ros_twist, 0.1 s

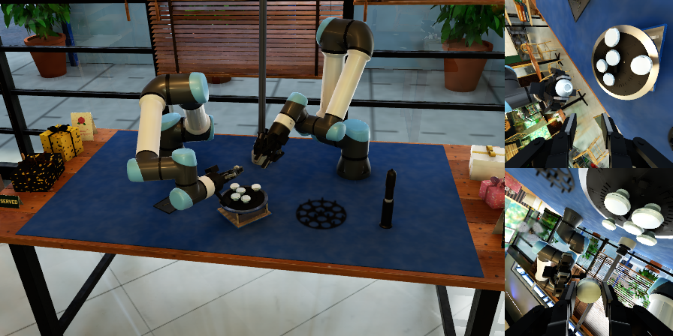R 472 -15 966, -89 45 -11, -34 -80 -49, 36. L 399 77 983, 70 -40 -59, -34 54 -77, 36. Camera 2000 386 1867, -85 -19 -49, -19 98 -4

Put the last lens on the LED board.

right_twist: {linear: {x: 0.010, y: -0.007, z: -0.036}, angular: {x: -0.38, y: -0.62, z: 0.01}}
right_gripper: {position: 0.020}
left_twist: {linear: {x: 0.009, y: 0.125, z: -0.066}, angular: {x: -0.01, y: 0.51, z: 0.54}}
left_gripper: {position: 0.036}
